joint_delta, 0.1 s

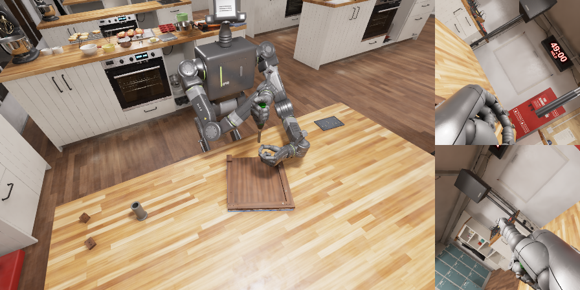R joints 53 0 -51 106 121 108 -46, 543 -85 414, 100 -4 3, -4 -100 6, 0, tips 66 95 80, 22 42 73, 5 40 72, -11 37 70, -28 42 74. L joints 41 5 -32 59 122 -68 3, 481 -90 194, -63 -76 19, -77 64 -2, 0, tips 18 -40 106, 19 -52 107, 6 -45 63, -10 -43 56, -22 -41 51. Torso joints 283. Base. Camera 1011 -471 850, -68 25 -69, 41 91 -7

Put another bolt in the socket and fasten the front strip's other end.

R487490492462465520520500t498501500i500502497m500501496r500501497l500500499 L500500500501500500500500t501493496i501506497m500500501r500500501l500500500 B500500500
